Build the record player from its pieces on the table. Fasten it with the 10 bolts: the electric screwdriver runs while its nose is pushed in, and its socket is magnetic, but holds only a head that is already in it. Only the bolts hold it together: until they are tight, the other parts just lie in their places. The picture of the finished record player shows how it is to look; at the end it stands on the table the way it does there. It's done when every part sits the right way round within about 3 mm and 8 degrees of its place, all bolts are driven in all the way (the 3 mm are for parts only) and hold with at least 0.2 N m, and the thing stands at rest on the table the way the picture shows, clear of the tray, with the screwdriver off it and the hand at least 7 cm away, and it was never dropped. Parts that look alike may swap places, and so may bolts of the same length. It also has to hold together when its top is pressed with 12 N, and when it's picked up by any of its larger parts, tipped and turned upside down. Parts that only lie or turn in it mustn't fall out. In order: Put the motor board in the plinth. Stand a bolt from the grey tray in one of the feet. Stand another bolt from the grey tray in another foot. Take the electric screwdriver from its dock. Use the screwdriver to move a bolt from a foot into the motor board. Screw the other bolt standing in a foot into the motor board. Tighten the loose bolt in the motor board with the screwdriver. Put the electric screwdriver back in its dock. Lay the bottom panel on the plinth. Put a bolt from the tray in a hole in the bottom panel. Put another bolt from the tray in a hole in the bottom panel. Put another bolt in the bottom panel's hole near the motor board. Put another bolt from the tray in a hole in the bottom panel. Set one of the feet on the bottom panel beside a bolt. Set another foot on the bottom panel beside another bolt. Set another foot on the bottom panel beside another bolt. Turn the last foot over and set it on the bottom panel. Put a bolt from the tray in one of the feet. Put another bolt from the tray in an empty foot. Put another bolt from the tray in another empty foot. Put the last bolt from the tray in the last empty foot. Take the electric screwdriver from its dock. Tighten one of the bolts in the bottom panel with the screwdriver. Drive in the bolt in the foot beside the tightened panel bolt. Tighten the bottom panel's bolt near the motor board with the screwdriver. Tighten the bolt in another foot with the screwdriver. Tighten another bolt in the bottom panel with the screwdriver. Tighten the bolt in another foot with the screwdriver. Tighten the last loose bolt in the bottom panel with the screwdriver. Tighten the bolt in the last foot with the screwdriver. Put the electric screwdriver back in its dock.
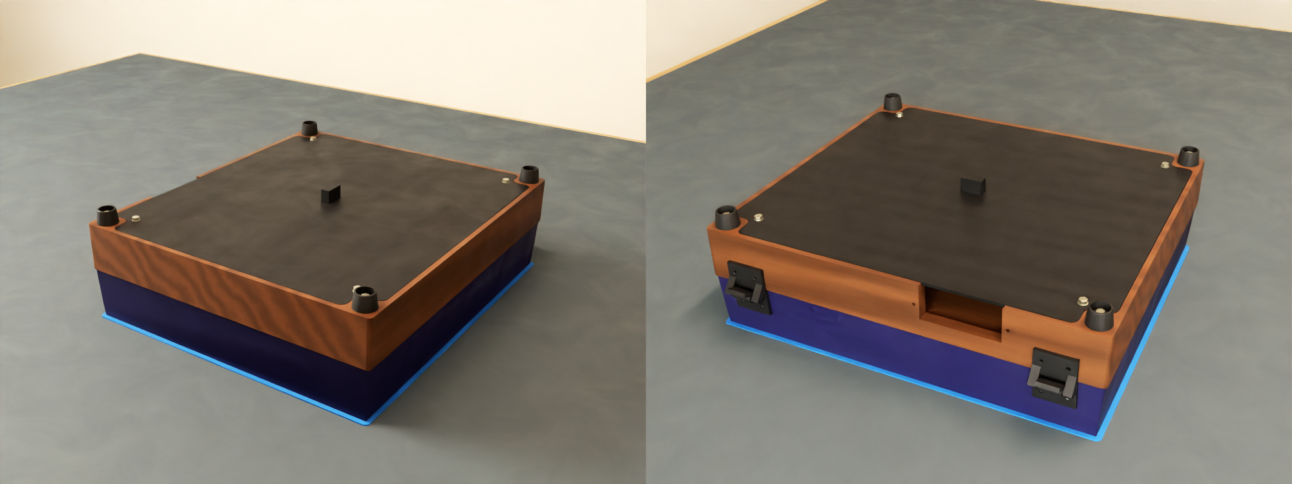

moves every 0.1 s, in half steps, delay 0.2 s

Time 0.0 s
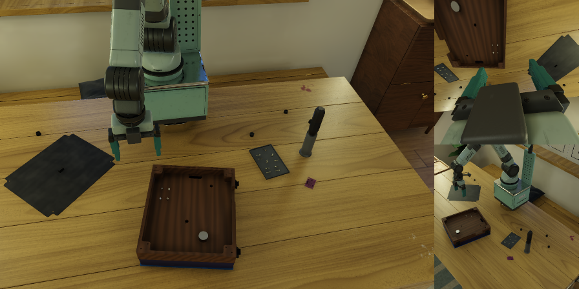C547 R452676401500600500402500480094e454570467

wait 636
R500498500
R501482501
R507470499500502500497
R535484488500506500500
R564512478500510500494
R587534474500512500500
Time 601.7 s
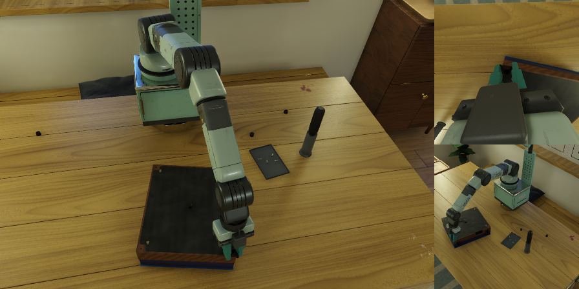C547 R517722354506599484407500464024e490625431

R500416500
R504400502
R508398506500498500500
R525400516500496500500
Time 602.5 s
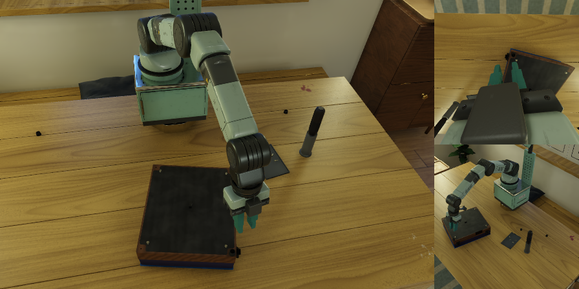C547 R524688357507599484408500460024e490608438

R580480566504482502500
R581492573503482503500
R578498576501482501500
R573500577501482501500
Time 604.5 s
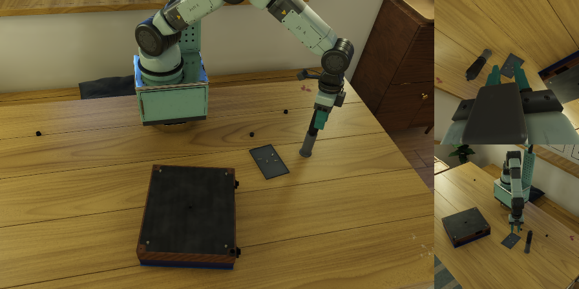C547 R586681445507600496455500411032e514589478

R516500611501478501500
R513498611501478501500
R506500607501478504505
R501500609501478504500
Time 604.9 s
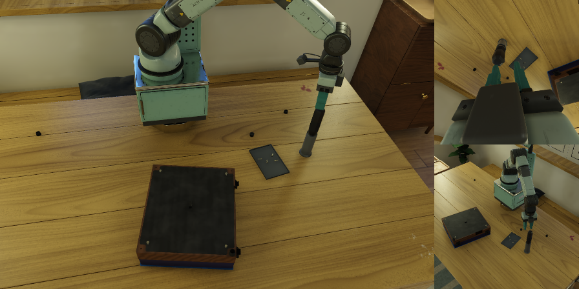C547 R590681468506600498469500405032e516586487

R496500610501478501500
R493502610501478501497
R489508608501478504500
R485516604501478504500e504496547
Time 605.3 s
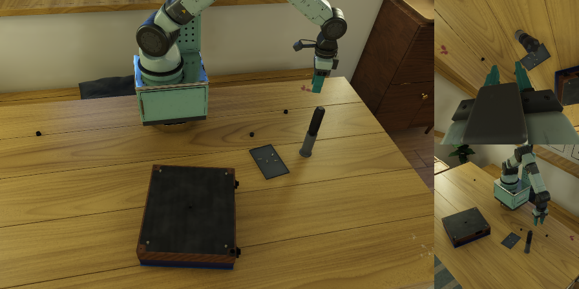C547 R590681490504600499484500401037e516584495

R481526602500478503500
R481536587500480503500
R483544568500484503500
R486548550501488501500
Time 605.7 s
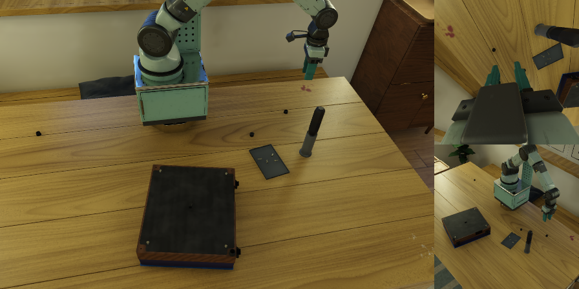C547 R587685512502600500500500400034e517583505

R489546542500490500504
R488550532500492500500
R490550525500494500500
R492556518501496501500
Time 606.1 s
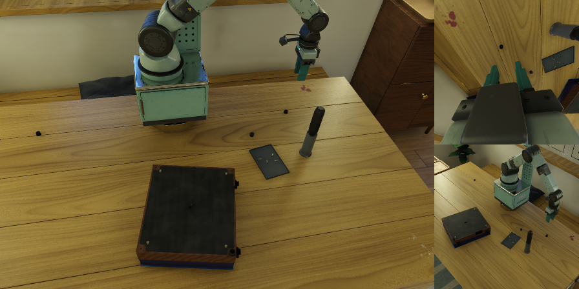C547 R584694522501600500509500400038e520585509

R494556514
R495558510500498500500
R499556508500498500503
R500560506
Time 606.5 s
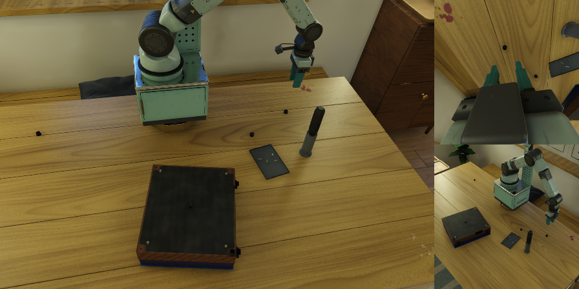C547 R583706525500600500511500401038e525590512

R499560501
R499558499500500500495
R503558497
R503558500
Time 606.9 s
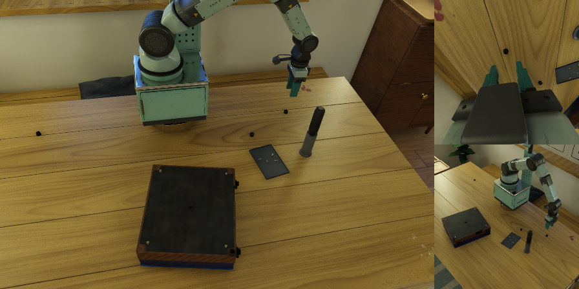C547 R582718526500600500512500401041e530597513

R499558501
R499558501
R499558499
R499548499
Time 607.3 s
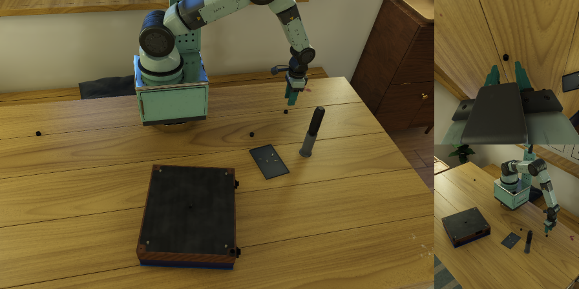C547 R582730526499600500512500401036e535605514

R499538501
R499522501
hold
hold
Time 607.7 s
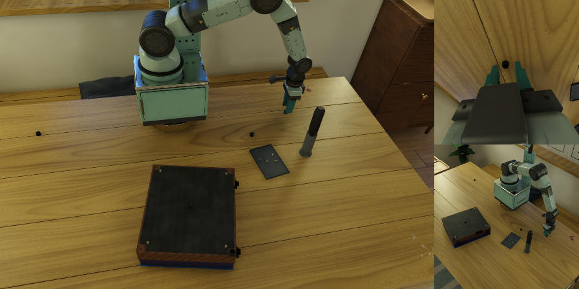C547 R582739526499600500512500401036e539612515

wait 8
R500502500500500500495
R500510503
R500518503500500500496
R500520503
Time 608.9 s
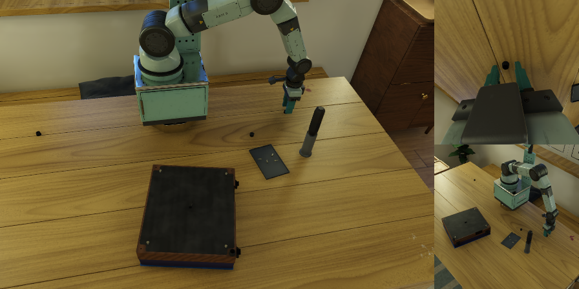C547 R582740526500600500512500401033e539613515

R499518501
R499512501
hold
hold
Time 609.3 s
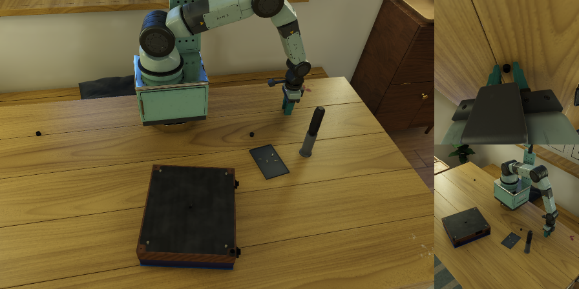C547 R582743527500600500512500401029e540616515

R500500500500500500471
hold
hold
hold
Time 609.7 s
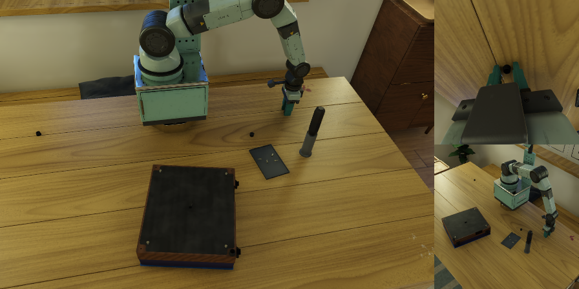C547 R582744527500600500512500401025e540616515

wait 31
R500496500
R500480500
R500460500
R501434501
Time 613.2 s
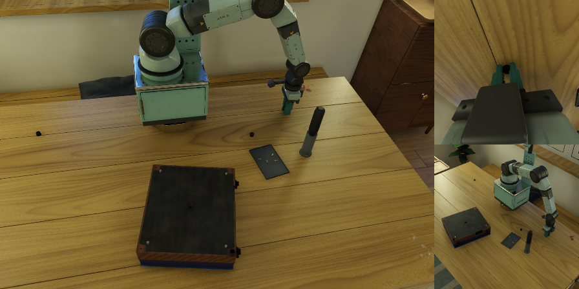C547 R582744527500600500512500401016e540616515

R501414501
R499402493
R497400481500502500500
R494404457500508500500
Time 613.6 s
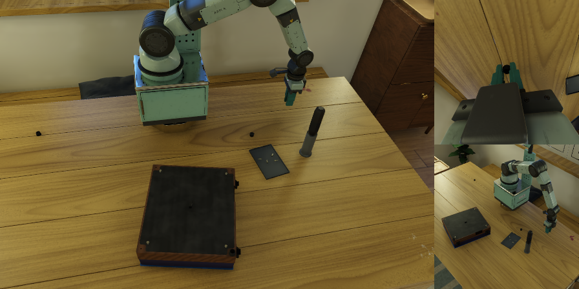C547 R582729527500600500512500401016e536607515

R490418437500512500500
R484440415500516500500
R480460405500518500500
R475478399500520503500
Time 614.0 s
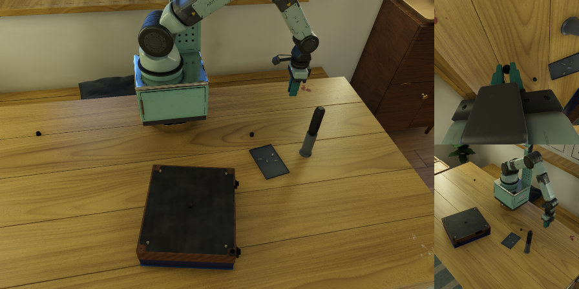C547 R581711517501600500506500400016e527593509

R469486396500520503500
R464494396500520500500
R459498397499520499500
R454500399500520500500
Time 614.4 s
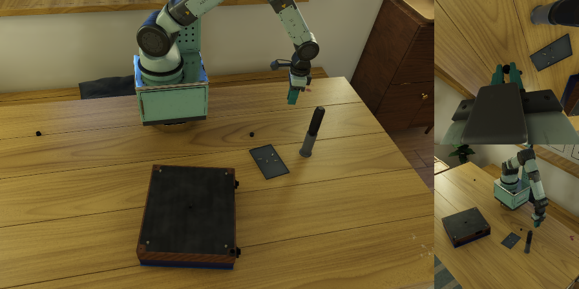C547 R575706496500600500492500400016e521588498

R451500402500520500500
R445500402500522500500
R443500409499522501500
R440500414499520501500
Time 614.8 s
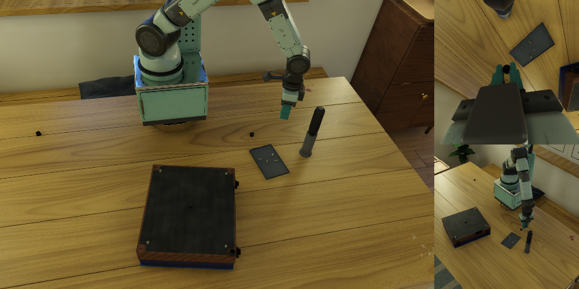C547 R565706476500600500478500403016e515585488

R434500414500522500500
R430498418500522500500
R425498425500522500500
R422500430500522500500
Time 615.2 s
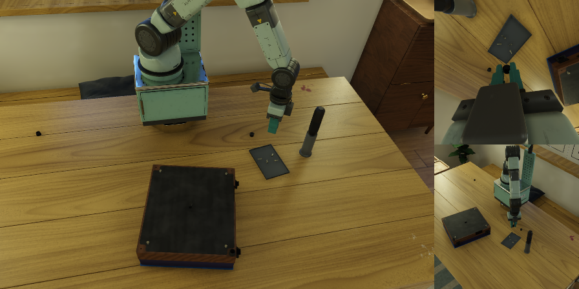C547 R552706458500600500463500407016e508583479

R418502431500524500500
R417500437499522501500
R413500441499522501500
R410500446500524500500
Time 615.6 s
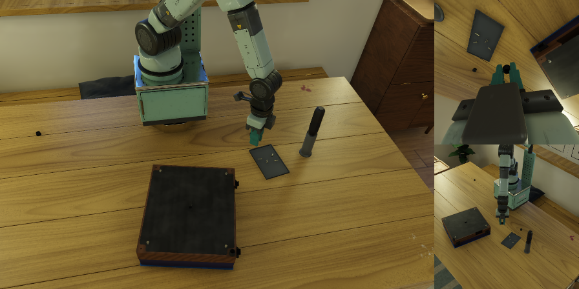C547 R536706444500600500448500414016e500581472

R404500449500524500500
R401500454500524500500
R395500460501524501500
R393500467501524501500
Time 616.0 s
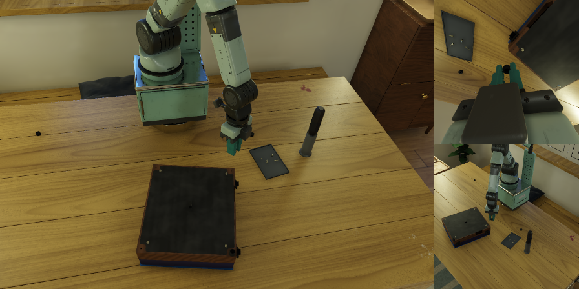C547 R517706433500600500435500424016e490579466

R393500472500526500500
R394500479499526501500
R395500487499526501500
R394500495500526500500
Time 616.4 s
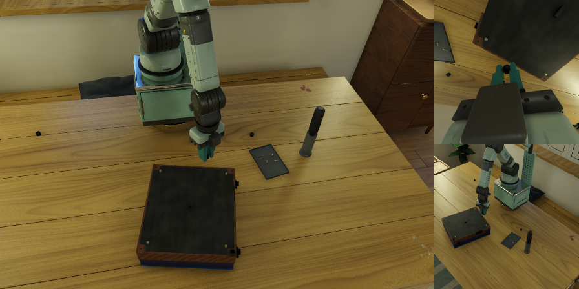C547 R495706426500600500422500437016e479577462

R394500501500526500500
R393500506500526500500
R400502511500526500500
R421508514501520501500
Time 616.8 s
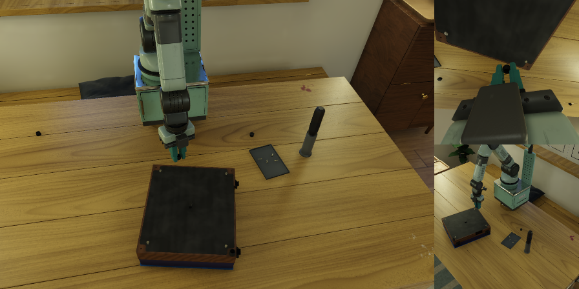C547 R473706426500600500412500452016e467575461

R441516512501516501500
R467528511
R483536505500504500500
R494536502
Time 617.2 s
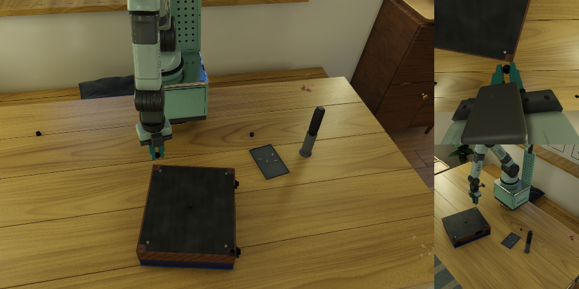C547 R458709428500600500406500465016e458574460

R500532500
R503518500
hold
R500500500
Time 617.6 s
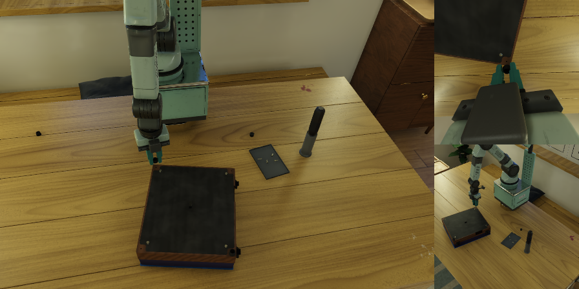C547 R457716429500600500406500466016e457579454

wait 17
R499504499
R499508499
R499510499
R500510500
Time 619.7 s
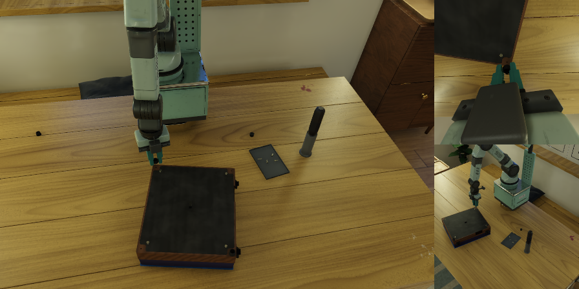C547 R457716429500600500406500466016e457580453

R500512500
R500512500
R501510499
R501510499
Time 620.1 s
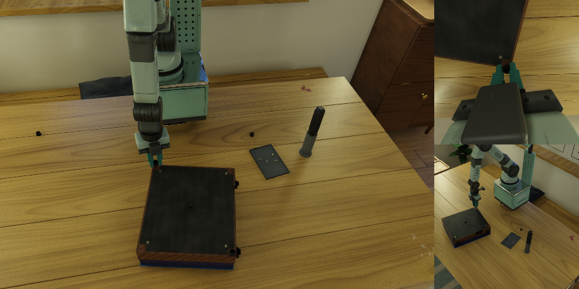C547 R457718429500600500406500466016e457581451

R500510500
R499512499
R499508499
R500506500
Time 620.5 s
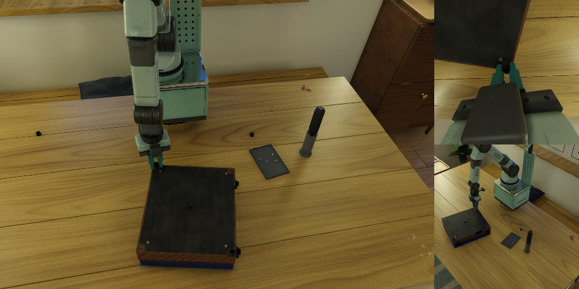C547 R457721428500600500406500466016e457583449

R501504501
R501504501
R500504500
R500504500
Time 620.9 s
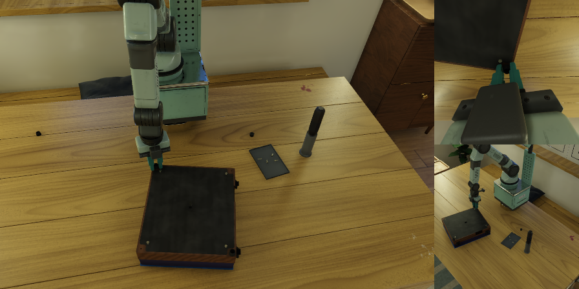C547 R457722428500600500406500466016e457584448

R500504500
R500500500
hold
hold
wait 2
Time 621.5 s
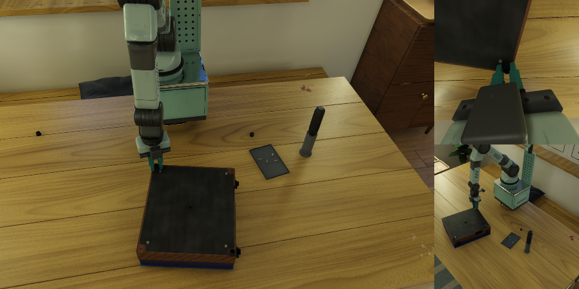C547 R457722428500600500406500466016e457584448

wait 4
R500500500500502500515
R500500500500502500508
hold
hold
hold
